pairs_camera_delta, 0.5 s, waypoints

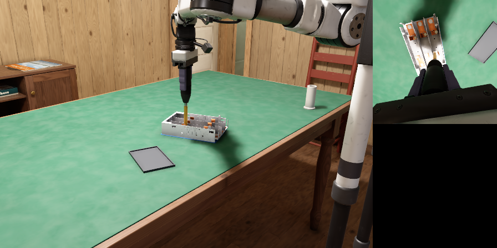R -3 -131 1169, 0 94 35, -38 32 -87, 36. Base. Camera 1224, 0 -94 -35

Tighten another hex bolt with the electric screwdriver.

position x=+0 y=+6 z=+2 grip=-36 | base forward=+0 left=+0 turn_left=+0.0
